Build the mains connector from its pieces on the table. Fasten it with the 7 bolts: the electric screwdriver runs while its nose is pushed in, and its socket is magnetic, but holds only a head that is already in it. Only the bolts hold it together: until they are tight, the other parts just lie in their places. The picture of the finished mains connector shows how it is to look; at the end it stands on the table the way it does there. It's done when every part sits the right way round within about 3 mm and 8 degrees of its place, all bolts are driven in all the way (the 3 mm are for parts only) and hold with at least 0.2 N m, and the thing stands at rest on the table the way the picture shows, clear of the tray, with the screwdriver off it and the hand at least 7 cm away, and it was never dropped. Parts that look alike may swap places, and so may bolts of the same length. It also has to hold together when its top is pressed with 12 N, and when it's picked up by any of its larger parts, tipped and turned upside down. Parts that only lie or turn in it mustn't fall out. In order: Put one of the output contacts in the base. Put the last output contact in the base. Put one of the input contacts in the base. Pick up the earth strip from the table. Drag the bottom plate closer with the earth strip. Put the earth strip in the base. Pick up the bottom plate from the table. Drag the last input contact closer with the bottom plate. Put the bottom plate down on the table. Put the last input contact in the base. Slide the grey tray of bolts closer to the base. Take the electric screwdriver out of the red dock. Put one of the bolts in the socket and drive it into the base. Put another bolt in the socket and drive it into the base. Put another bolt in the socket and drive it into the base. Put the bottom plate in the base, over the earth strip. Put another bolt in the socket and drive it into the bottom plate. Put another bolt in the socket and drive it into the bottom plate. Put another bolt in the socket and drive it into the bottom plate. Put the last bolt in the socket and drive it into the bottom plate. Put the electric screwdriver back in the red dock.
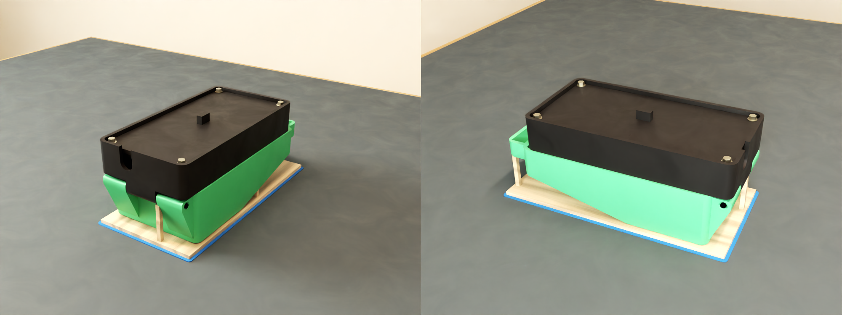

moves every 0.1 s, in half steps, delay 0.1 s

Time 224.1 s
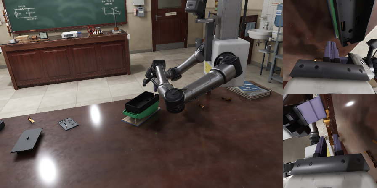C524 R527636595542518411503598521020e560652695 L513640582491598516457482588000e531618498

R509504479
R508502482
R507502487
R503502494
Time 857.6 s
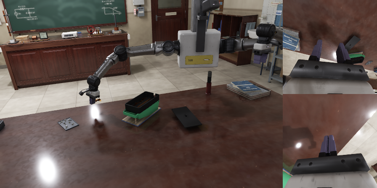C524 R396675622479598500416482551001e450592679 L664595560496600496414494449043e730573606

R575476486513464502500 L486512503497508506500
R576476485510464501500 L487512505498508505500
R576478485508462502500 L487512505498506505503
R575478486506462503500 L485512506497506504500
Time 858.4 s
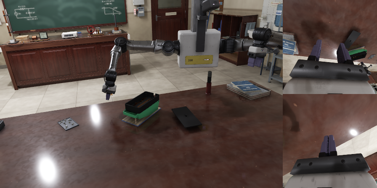C524 R425665616475597498403475501001e451580686 L658600562487599493410486458046e731576606

R578478484497462499500 L487512505498508505506
R575476483496462497500 L485512506497508504500
R575476483495462498500 L485512506497506504500
R578476484494462497500 L485512506497506506500
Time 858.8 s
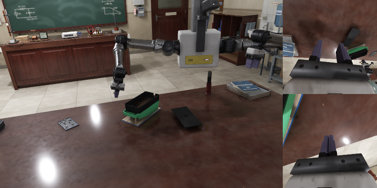C524 R442660613477597489407475475001e452576689 L655602563484598492409483464042e731577606

R580476483493464495500 L487512505497508506500
R579476481491464496500 L487512505498508505504
R577478482490464494500 L486512503498506505500
R578478484489464492500 L484512504497506504500
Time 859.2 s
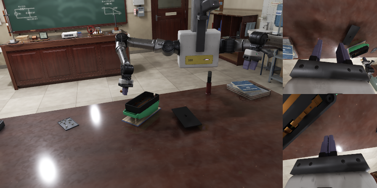C524 R459655609484596478416474452001e453573691 L652605564480598492408478469042e731579606

R578480484489464492500 L485512506497508504500
R578484484488464491500 L485512506498508505500
R578488484488466491500 L487512505497506506500
R578490484487466489500 L487512505497506506500
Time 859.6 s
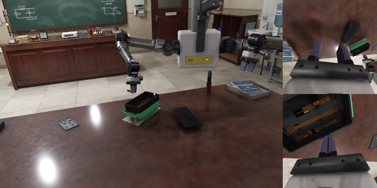C524 R475651606497594467430474434001e453573692 L649607566476597491407474474046e731581605

R578490484487466489500 L487512505498508505500
R578490484487466489500 L487512505497508504503
R578490484486466487500 L484512504496506505500
R579490486486466487500 L485512506498506505500
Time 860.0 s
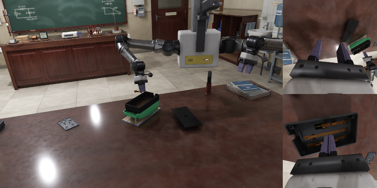C524 R492649602513590459446472421001e452575690 L646610567472595490407471480046e731583605

R581488485486466487500 L485512506498508505500
R579488486486466487500 L487510505498508505496
R577490487486466487500 L487510505496506505496
R577490487488468486500 L485512506496506505500
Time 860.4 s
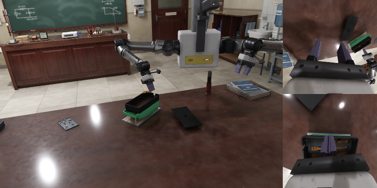C524 R509647599532584456465467412001e451581685 L643612568468594491407467485049e731584605

R577490487488468486500 L485514506498508505506
R577490487486466487500 L486512503498508505500
R578490488486466487500 L487510505498506505500
R578492488486466487500 L488512507498506505500e500500500
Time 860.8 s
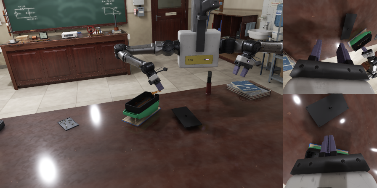C524 R526645597550576458483461409001e450591678 L640615569464593490408463491045e731586604

R578494488486466487500 L486512508497508504500
R577496487486466487500 L485512506496508505500
R577498489486468487500 L486512503497506506505
R577496489485468490500 L487510505498506505500
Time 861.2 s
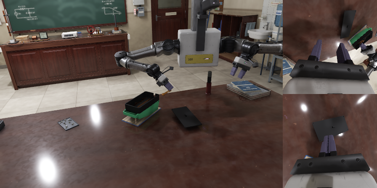C524 R542643594567566466502453412001e452604668 L637618570460591491409460497045e730587604

R575498490483466491500 L485510506498508505500
R575498490483466491500e527558437 L485512506498508505500
R575500490483468491500 L485512506497506506497
R575498490483468491500 L485512506496506505500
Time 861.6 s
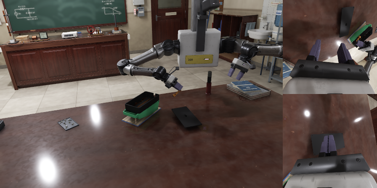C524 R559643592578558476519442421001e457617656 L634620571456589492410456502050e730589603

R566496491484472493500 L487508505497506504500
R538500495492484498500 L492506502499504503507
R511500499497494499500
R498500501
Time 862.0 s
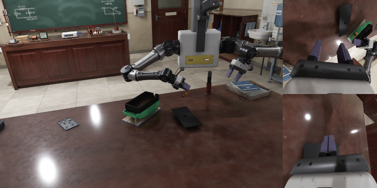C524 R570643591583553485529435430001e464627644 L631622572454588492411454506047e729591603

hold
hold
L502500499
hold
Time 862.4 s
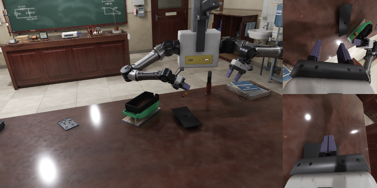C524 R570643591584553485529435430001e464627644 L631622572454588492411454506047e729592603

hold
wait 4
R502500499498500501500
R526500497493490499500 L497504502498502501500e500494500
R555498492485476497500 L491508505499506503500
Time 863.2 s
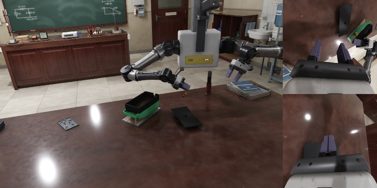C524 R570643591584553485529434431001e465628643 L631622572453588492411454506047e729591603

R574498489479470496500 L489510504497506504500
R578498488479468496500 L488512502497504504500
R575500490477470497500 L488514502499504503500
R575498490476472498500 L489516501
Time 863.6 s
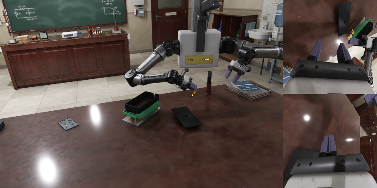C524 R583643589587549495539425446001e474634633 L629624573451587492413452509047e729592602

R575498490474472499500 L493516499
R577498489474472499500 L492514498
R576500488472474500500e565510443 L492514498
R576500488472476500500 L490516499
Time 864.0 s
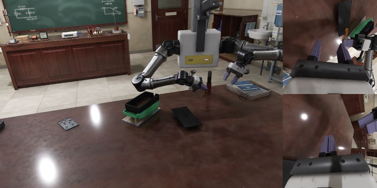C524 R602642586588548506548416474001e491640617 L627627573451587493413452510047e727594600

R572500489472478500500 L490516499
R568500490472480500500 L491514500
R554500490477484499500 L494512501
R537500493484490500500 L496508500
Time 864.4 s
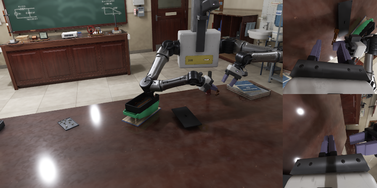C524 R617643584586549510550413499001e504641609 L625631573451587493413452510047e726596599

R517500497491496500500 L497504499
R504500500
hold
hold
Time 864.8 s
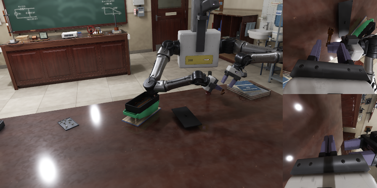C524 R620643584586550510550413506001e507641607 L624632573451587493413452510047e725596599

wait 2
B500500499
B498499491
B495498477
B491497461
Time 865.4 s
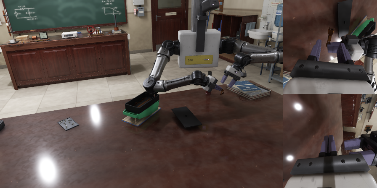C524 R617642584586550508550413504001e504641611 L621631573451587494413452513047e723596596

R497502502 L497502502 B488496447
B485494436
B484493430
B485492429
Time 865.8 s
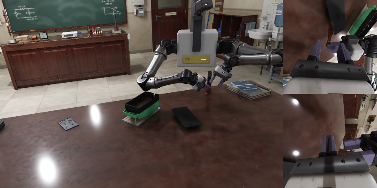C524 R601643588586550494550413496001e495641628 L603632577450587502416452526047e710596586

B486492432
B488492439
B490493449
B493495464
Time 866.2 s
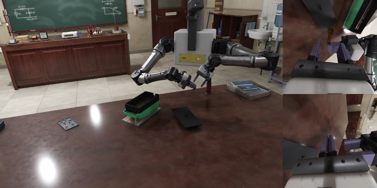C524 R580643597584550478548413487001e484641658 L580632585452587511423452541047e686596574

B497497480
hold
hold
hold
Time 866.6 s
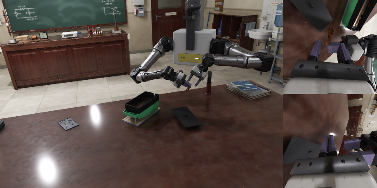C524 R574643600582550474547413484001e481641669 L574632588452587514425452545047e676596570

hold
hold
hold
hold
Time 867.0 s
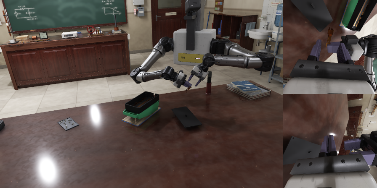C524 R574643600583550474548413484001e481641668 L574632588452587514425452545047e677596570

hold
hold
hold
hold
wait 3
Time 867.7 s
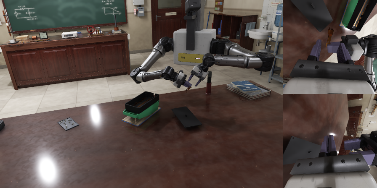C524 R575643600583550474547413484001e481641668 L574632588452587514425452545047e677596570

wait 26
L500500500500500500496
L498504501
L497508502499500498484
L493516504
L490520506501500497482
L490522506501500497500
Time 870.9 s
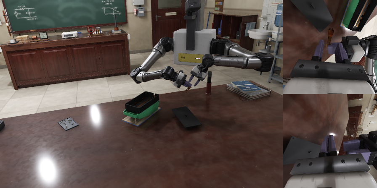C524 R575643600583550474547413484001e481641668 L573633588453587513425452546031e676597570

L489522504
L489522504499500498500
L489520504
L492516502
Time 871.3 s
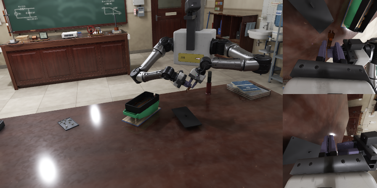C524 R575643600583550474547413484001e481641668 L571638589454588514424454546022e672599569

L497510502500500500503
L498504501
L498502501
L498500501500500500496
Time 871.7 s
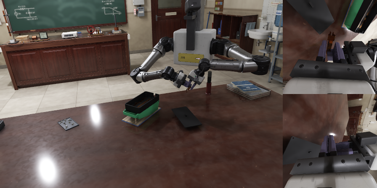C524 R575643600583550474547413484001e481641668 L570640590455588513424454546025e671601569

L500500500500500500476
hold
hold
hold
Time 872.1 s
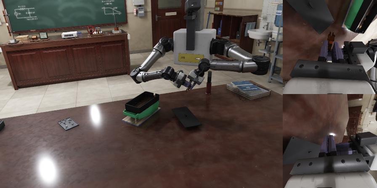C524 R574643600583550474547413484001e481641668 L570641590455588513424454546008e671601569

hold
hold
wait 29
Re516524505
Re530544508
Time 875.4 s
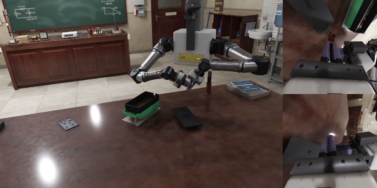C524 R574643600583550474547413485001e481641668 L570641590455588514424454546007e671601569

Re538550511
Re532536507
hold
hold
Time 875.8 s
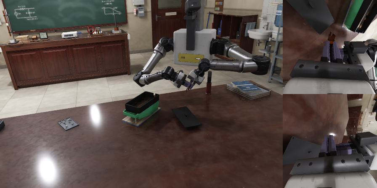C524 R575643600583550474547413484001e488650670 L570641590455588514424454546007e671601569

hold
hold
hold
hold
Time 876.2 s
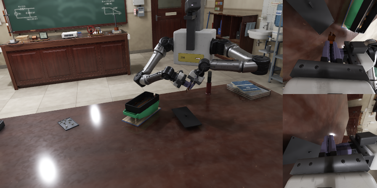C524 R574643600583550474547413485001e488650670 L570641590455588514424454546007e671601569

hold
hold
R500500500500500500514
hold
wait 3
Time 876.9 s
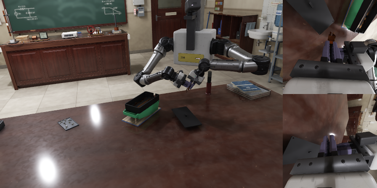C524 R574643600583550474547413485009e488650670 L570641590455588514424454546007e671601569

hold
R498498501
R489492504
R474486507
R453474515
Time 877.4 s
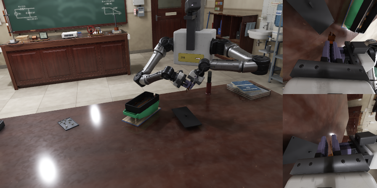C524 R573642600583550474547413484015e486649671 L570641590455588514424454546007e671601569

R445466520 L497500502
R451470518 L484502504499500498500
R460478515 L468504509497502495500
R454478524 L444508515496504489500
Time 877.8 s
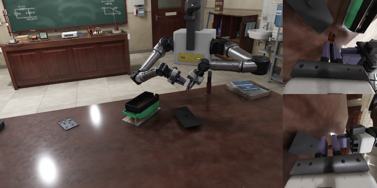C524 R563636603583550474547413485015e480646675 L568641590455588513424454546007e669601568

R439478539 L424512520493504483500
R432484559 L411512525492504482500e374486488
R433492572 L408512528492506482500
R438498578 L410512527492506482500
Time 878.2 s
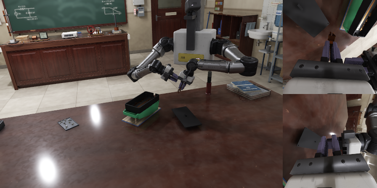C524 R550632613582550474547413484015e470643690 L551643595467594510420466550007e641599565

R440500582 L409512526492506482500
R439502580e468468612 L407512527492504482500
R439502580 L407510527492504482500
R439502580 L407510527492506482500
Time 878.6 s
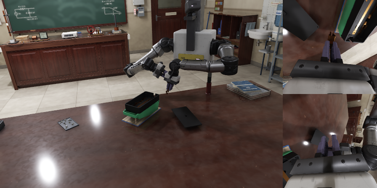C524 R538632628583550473547413485015e464639707 L534646600479598507419479554007e621597569

R438502581 L410514527492506482500
R438498583 L412516527491506484500
R438500583 L419524523492504486500
R438500583 L439538518493504488500
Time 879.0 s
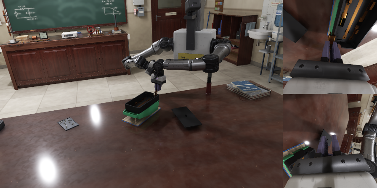C524 R525632645583550473547413485015e459627733 L514648605493600501419493558007e596596580

R444500575e496370599 L460544511495502491500
R465500547 L481534504e476510523
R484500520 L495518498
R492500507 L503508494
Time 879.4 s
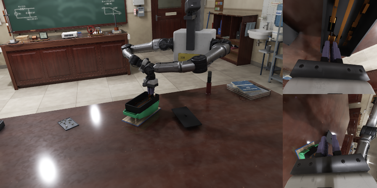C524 R514632661583550474547413484015e458604752 L505656609500600498420501560007e584600590

R493502508 L503508496
R491500512 L499508503
R491500512 L499508503
R498500508500498500500e500494504 L500508500
